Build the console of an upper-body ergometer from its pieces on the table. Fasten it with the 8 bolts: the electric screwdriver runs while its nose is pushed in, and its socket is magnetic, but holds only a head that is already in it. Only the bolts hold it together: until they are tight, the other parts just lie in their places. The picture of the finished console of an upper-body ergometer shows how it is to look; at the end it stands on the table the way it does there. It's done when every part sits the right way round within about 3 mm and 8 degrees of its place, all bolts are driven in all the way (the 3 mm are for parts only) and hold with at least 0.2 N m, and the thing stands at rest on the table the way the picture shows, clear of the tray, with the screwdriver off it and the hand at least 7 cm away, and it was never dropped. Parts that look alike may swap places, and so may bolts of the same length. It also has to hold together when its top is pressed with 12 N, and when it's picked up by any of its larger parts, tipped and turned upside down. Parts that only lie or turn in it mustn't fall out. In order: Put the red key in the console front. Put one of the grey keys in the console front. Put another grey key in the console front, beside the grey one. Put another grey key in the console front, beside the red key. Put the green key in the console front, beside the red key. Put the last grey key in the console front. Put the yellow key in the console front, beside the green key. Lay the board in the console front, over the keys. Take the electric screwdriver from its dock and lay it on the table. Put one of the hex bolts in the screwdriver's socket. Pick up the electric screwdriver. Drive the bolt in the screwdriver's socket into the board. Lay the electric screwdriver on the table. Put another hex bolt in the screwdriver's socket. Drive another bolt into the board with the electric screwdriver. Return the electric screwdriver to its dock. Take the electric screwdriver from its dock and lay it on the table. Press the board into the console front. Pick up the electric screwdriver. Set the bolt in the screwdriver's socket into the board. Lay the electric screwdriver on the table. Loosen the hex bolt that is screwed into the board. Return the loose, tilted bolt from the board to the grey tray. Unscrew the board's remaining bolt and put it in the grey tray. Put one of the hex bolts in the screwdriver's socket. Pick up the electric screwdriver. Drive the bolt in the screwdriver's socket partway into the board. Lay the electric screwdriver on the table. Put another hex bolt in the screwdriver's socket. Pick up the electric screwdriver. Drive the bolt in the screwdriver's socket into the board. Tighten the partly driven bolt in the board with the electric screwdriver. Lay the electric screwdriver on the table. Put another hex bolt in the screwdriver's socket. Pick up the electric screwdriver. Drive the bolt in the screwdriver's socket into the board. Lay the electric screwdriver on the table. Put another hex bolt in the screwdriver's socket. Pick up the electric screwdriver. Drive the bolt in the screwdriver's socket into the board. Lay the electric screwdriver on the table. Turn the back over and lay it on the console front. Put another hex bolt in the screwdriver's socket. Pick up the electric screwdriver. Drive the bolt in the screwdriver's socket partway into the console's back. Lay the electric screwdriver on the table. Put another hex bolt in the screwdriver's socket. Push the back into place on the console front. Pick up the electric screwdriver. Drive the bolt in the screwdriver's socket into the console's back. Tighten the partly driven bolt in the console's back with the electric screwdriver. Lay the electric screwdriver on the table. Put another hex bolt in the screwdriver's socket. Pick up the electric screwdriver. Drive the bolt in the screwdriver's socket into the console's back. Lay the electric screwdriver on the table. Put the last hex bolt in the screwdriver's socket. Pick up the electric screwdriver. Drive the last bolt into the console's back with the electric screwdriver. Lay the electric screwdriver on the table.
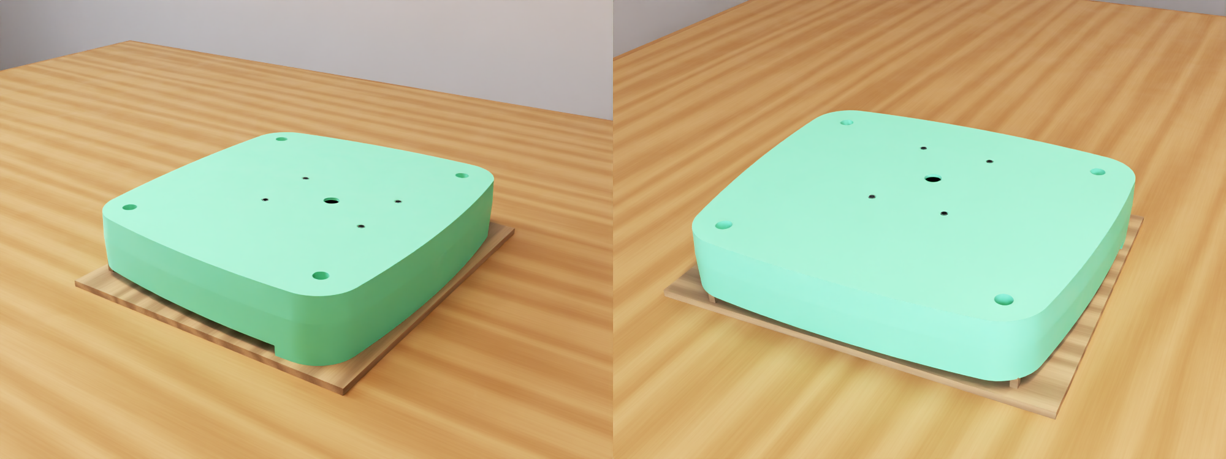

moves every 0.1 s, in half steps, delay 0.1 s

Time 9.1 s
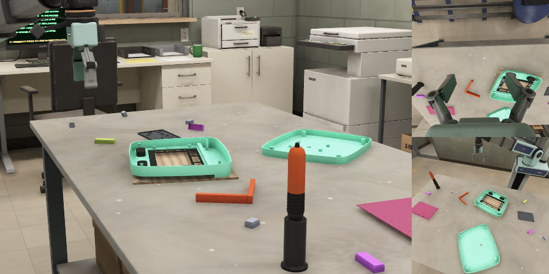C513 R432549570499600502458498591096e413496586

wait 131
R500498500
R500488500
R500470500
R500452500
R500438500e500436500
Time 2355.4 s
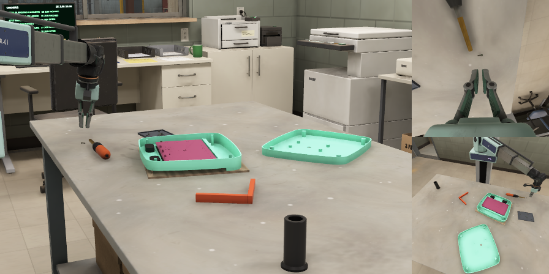C513 R399603727487599506404489476008e402542699

R492492507488504481500
R496498501494502491500
hold
R500500500
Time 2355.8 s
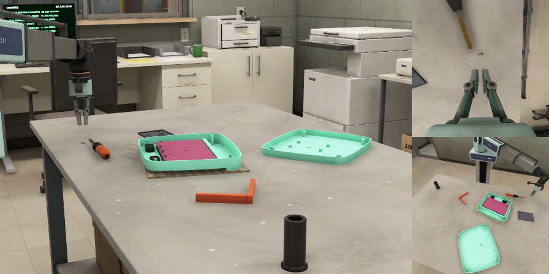C513 R397602728498600499402498479008e393539706

hold
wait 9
R502502499500504500500
R501504497500514500500
R503508497500528500500
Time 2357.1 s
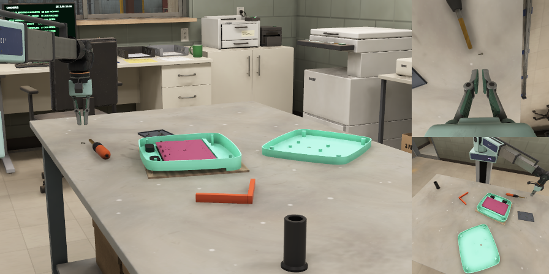C513 R397602728498600499402498480008e393539706

R504512494500542500500
R506516493500554500500
R507518491502562499500
R507518491502564499500
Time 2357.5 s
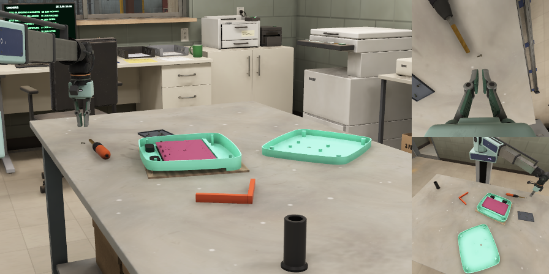C513 R398604727498600499400498502008e393541705

R505518490502566499500
R505518490500566500500
R503518490500566500500
R505518490500566500500
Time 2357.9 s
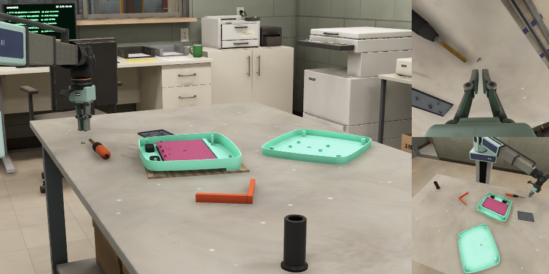C513 R398607725498600500408498540008e394544703

R503518492502566499500
R503518492502564499500
R503518492502560499500
R505516492500552500500
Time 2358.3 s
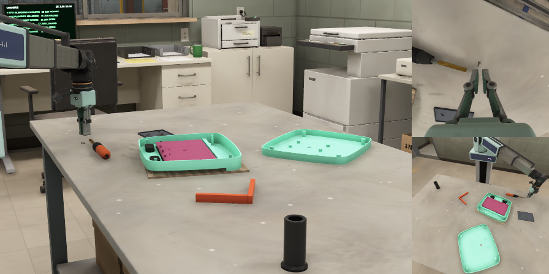C513 R399610724498600500431498572008e394547702

R504512494500540500500
R502508495500524500500
hold
hold
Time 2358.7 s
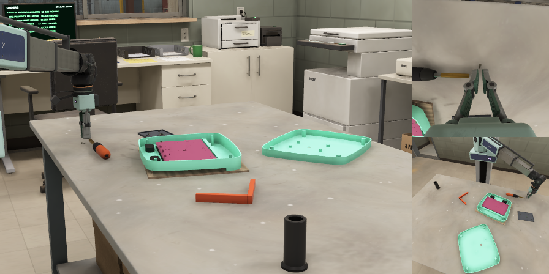C513 R399612722498600501452499588008e395549701

hold
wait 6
R501508502500504500500
R501518502500508500500
R501524502500508500500
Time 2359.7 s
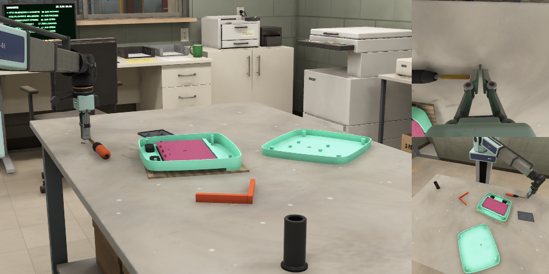C513 R399613722498600501454499589008e395549701

R500524500500506500500
hold
hold
R500502500
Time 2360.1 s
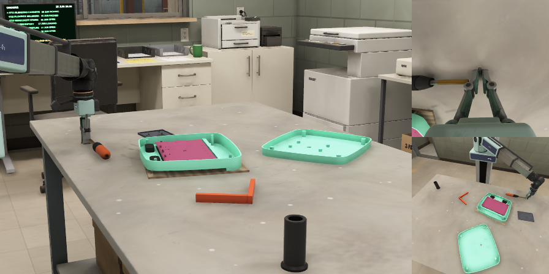C513 R399617722499600501457499590008e395552701

R500502500500500500492
hold
hold
hold
hold
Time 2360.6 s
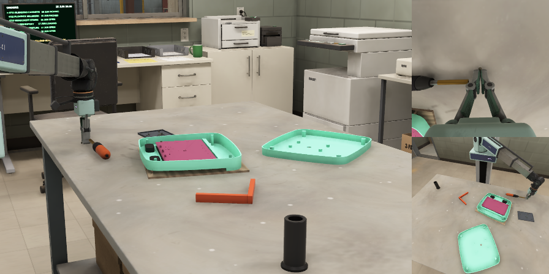C513 R399617722498600501457499590001e395552701

hold
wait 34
R500488500
R500472500500498500500
R498460501502490495500
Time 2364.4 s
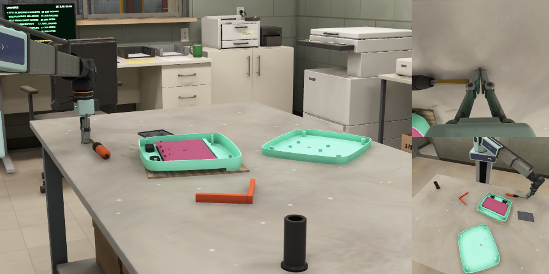C513 R399616722498600501457499590002e395552701

R500462500502478489500
R498474501505464481500
R501486502507452474500
R500492504507444469500
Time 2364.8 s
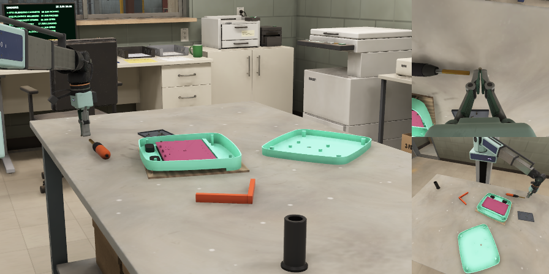C513 R399610722505600503444500583002e392547700

R498496505507440467500
R498496505507438467500
R500496504507438467500
R498496505508438467500
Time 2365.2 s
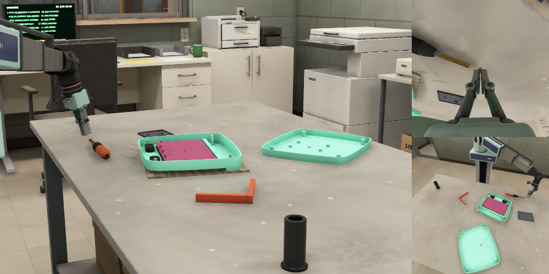C513 R400609724522597513420510559002e384547695

R498496505508438467500
R498496505508438467500
R498496505508438467500
R498496505508438467500
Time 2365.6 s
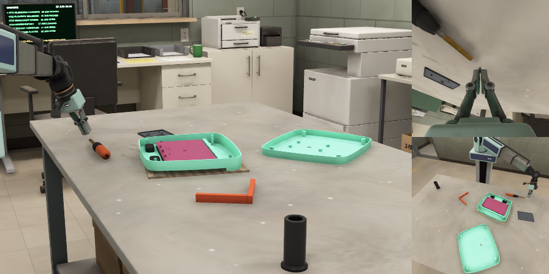C513 R401608725533590528407525527002e378550687

R498498505507438467500
R495498504507440467500
R495496504507442469500
R496504501507450474500
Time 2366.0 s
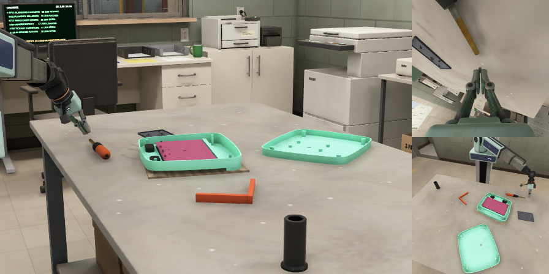C513 R401607727536581545410543494002e376553678

R500514496505462481500
R503526492504476488500
R504530488
R503526490
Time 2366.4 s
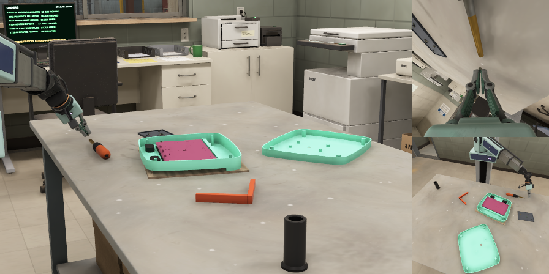C513 R401609727534576555418553478002e377558671

hold
hold
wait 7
R501500497
R505502492
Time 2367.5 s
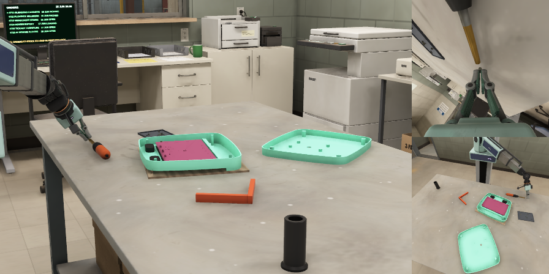C513 R401612726534576556419554476002e377561670

R507502484
R508500482500498500500
R506500483
R504500488
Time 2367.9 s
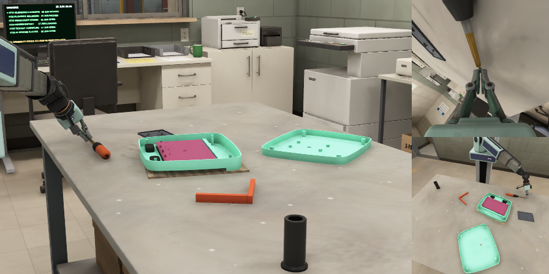C513 R402612724534576556419554476002e378561668

R503502492
R503502492
R504500494498500501500
R502498495498500505500
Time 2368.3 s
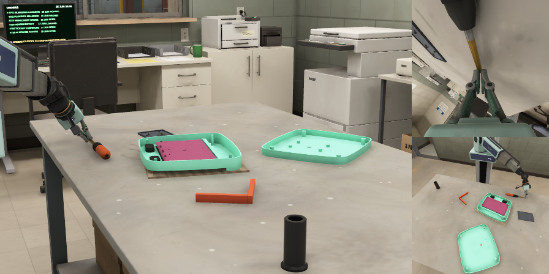C513 R403612722534576556419554476002e379561666

R502498495493498509500
R505498496489496517500
R507498495483494524500
R507496497476494531500
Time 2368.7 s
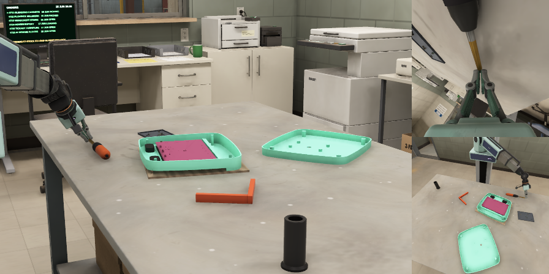C513 R403612721529579555417549473002e381559666

R506498500473492536500
R506498500470492539500
R506498500472492539500
R506500500472492539500
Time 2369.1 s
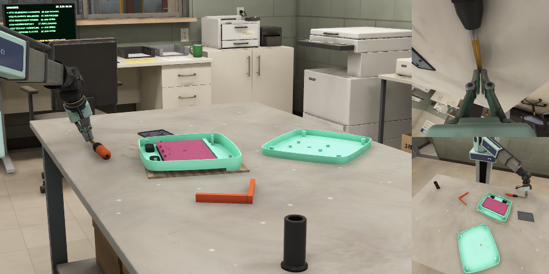C513 R403612721511590543411528464002e391554672

R506500500475494540500
R506500500475494540500
R508500499477494541500
R508500499477494541500
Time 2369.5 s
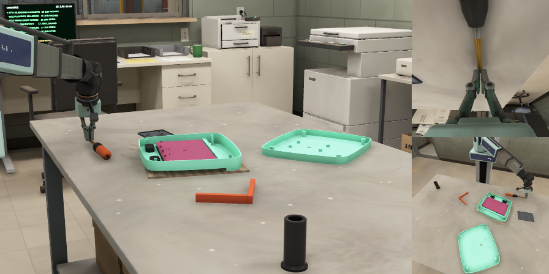C513 R404613721487595529409500458002e404551681

R508500499478496543500
R506500500478496543500
R506502500477496541500
R506502500477496541500
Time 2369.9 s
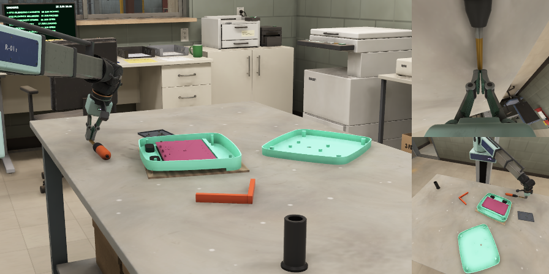C513 R404613720463592515414473457002e417553689

R504504499477496539500
R504504499478498537500
R504504499482498524500
R502502499490500502500
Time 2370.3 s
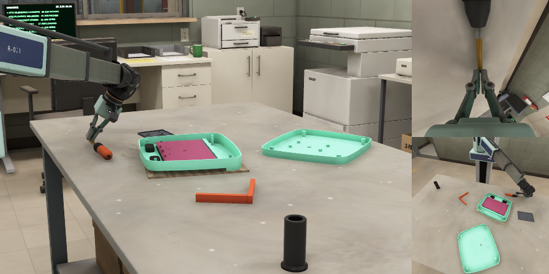C513 R404613720442582503424448460002e428558696

R501500497498500479500
R499498496505500464500
R496498495511500457500
R496498495515500456500
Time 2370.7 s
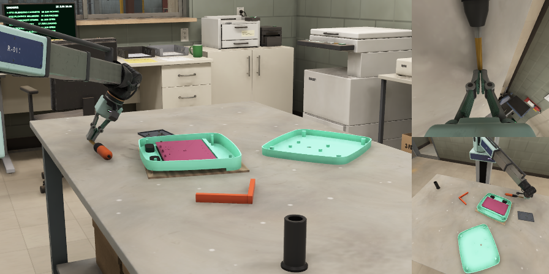C513 R404614720447585500422451462002e426557698

R497498497517500457500
R496498501517500461500
R495498504515500468500
R496498506509500479500
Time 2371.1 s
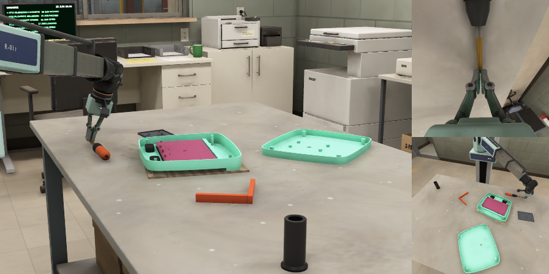C513 R404613719467594507413472459002e414552692

hold
hold
R499500503
hold
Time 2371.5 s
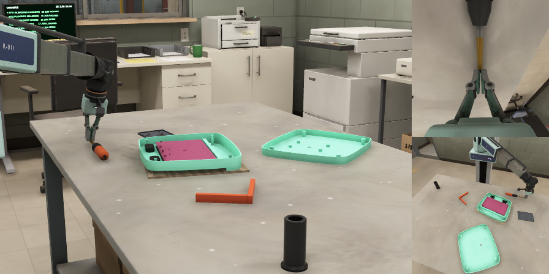C513 R404613720478597511410485458002e409550690

hold
hold
hold
hold
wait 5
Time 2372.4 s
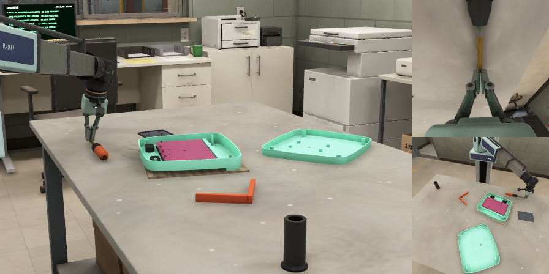C513 R404613720478597512410485458002e409551690

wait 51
R500500500500500500514
R500500500500500500505
hold
hold
R500500500500500500503
